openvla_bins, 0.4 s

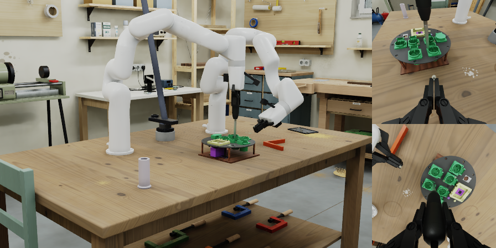R 223 -107 1993, 0 99 17, -32 16 -93, 31. L 344 16 2108, -77 55 -33, -48 -16 86, 2. Camera 498, 0 -98 -18

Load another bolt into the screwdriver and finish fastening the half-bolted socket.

128 129 128 128 128 128 0 108 129 105 118 123 145 0
